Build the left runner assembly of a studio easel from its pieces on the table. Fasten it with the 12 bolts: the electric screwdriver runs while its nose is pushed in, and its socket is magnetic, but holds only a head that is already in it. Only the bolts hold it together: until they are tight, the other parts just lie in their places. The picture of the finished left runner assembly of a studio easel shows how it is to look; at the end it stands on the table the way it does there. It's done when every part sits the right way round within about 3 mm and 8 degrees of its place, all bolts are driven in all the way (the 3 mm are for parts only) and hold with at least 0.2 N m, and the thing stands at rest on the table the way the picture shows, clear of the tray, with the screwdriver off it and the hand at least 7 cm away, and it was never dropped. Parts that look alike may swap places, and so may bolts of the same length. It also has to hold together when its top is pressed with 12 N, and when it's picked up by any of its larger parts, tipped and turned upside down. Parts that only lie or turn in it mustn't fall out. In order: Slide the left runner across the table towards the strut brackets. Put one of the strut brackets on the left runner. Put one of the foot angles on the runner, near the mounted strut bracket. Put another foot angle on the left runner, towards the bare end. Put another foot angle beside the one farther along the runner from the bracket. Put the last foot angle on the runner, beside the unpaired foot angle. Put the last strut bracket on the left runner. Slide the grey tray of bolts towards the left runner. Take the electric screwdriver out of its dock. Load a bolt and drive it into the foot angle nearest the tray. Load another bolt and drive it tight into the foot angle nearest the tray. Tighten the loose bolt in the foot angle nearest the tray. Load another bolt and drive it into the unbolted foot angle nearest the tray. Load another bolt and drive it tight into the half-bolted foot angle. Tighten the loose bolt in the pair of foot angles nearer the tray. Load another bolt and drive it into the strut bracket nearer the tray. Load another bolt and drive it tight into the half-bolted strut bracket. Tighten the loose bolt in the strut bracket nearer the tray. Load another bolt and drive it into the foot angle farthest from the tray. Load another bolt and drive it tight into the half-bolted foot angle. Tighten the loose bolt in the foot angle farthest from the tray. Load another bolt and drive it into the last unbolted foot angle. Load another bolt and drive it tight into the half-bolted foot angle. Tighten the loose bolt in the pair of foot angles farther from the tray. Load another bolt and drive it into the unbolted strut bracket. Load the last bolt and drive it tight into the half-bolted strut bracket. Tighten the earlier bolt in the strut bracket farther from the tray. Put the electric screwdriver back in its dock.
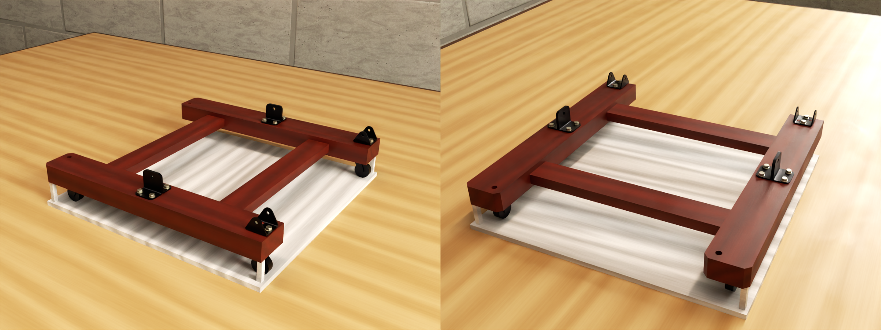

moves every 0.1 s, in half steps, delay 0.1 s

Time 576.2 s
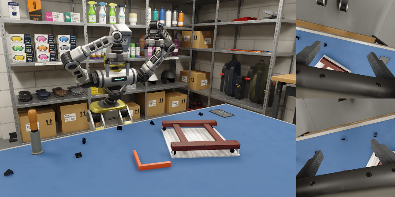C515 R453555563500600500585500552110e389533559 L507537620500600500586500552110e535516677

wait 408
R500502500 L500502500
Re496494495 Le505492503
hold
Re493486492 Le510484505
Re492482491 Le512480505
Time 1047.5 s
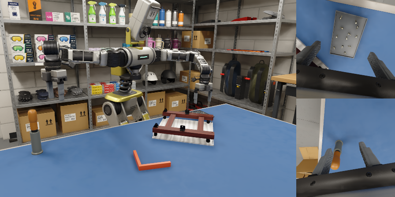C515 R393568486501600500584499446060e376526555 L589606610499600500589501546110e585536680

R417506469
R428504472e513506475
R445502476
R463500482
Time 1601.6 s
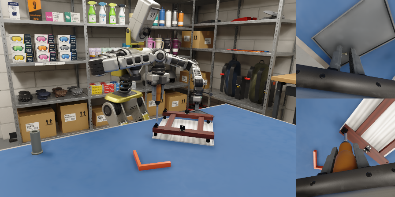C515 R508577520500600500579500561035e437535514 L582628615501600500467500406017e582554685

hold
hold
hold
hold
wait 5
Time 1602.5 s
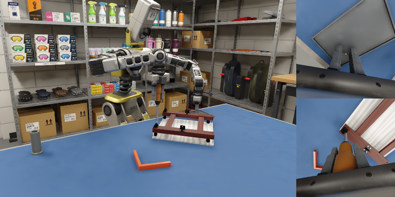C515 R508577520500600500579500561035e437535514 L582628615501600500467500405017e582554685

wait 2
L500496500
L500492500500502500503
L498486501500512500500
L497482503500526500494
L497482505500546500500
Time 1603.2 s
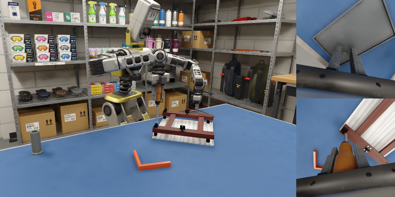C515 R508577520500600500579500561035e437535514 L582626615501600500464500407020e582553685

L495486507501562502500e502482506
L494490508501572502500
L494492508500576500496
L494494508500574500500
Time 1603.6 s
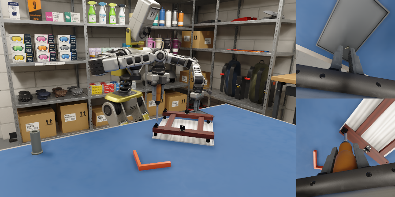C515 R508577520500600500579500561035e437535514 L581622617500600500427500431014e583549686

L494492505500566500500
L495494504500550500500
L498496504500532500500
L497498503500516500500
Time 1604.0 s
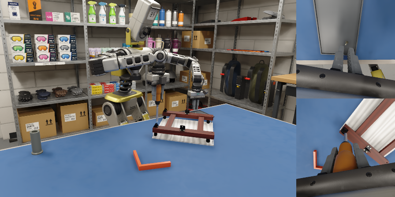C515 R508577520500600500579500561035e437535514 L579621618500600500404500474010e583548688

hold
L500500500
hold
hold
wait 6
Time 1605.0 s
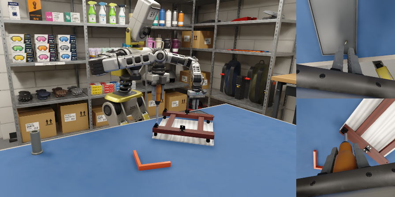C515 R508577520500600500579500561035e437535514 L579621618500600500402500480010e583548688

hold
hold
hold
hold
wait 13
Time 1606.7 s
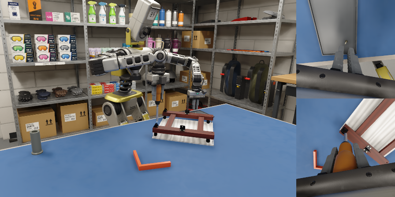C515 R508577520500600500579500561035e437535514 L579621618500600500402500480010e583548688

hold
hold
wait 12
R500502500 L501502502500502500500
R500508503 L501506502500506500500
